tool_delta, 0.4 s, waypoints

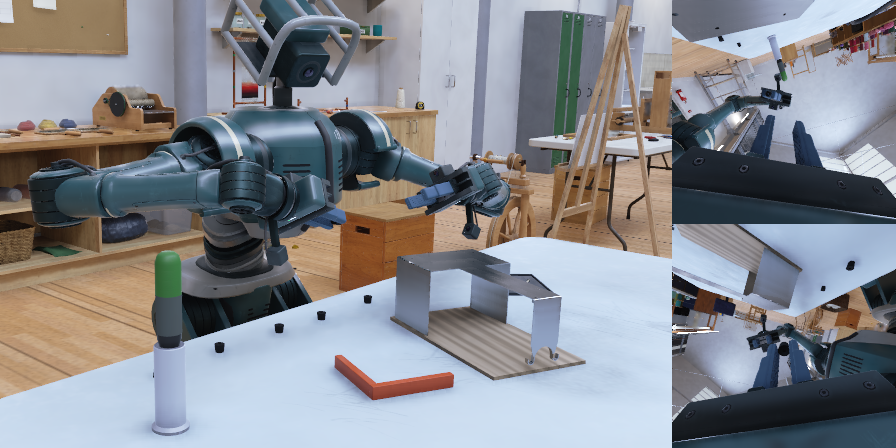R 0 249 1265, 60 35 72, -78 47 42, 16. L 150 232 1382, -65 3 -76, 64 -52 -57, 27. Base. Camera 465, 0 20 98, 100 -2 0

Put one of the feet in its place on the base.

R476455577515475500496 L500500518498496497500 B500500500
